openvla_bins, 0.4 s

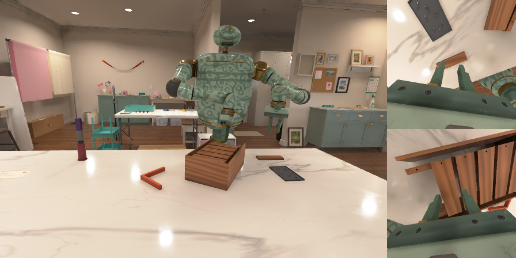R 159 52 1006, -13 99 -1, -42 -7 -90, 48. L 429 6 1038, -3 97 23, -83 -16 54, 30. Base. Camera 417, 2 -97 -23

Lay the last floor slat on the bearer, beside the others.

128 118 126 128 128 128 111 128 128 128 128 128 128 70 128 128 128
